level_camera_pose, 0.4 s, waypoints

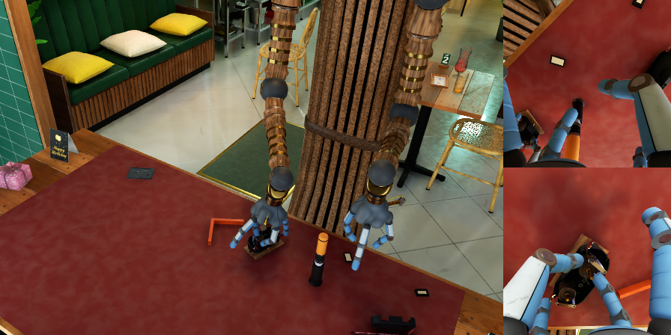R 80 1196 1215, -20 98 -2, -48 -8 87, 26, tips 0 -21 178, 115 0 177, 0 24 177, -116 0 177. L 421 1075 1097, 0 100 0, 91 0 -41, 55, tips 0 38 179, 145 0 158, 0 -37 179, -146 0 157. Base. Camera 1267, 2 58 81, 100 -4 0
R520799554480598498452492587026t500500500i500500500m500500500r500500500 L605769524500600500591500459055t500500500i500500500m500500500r500500500 B500500500

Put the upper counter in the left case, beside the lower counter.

R520799554480598498452492587012t500513493m499483491r501500500
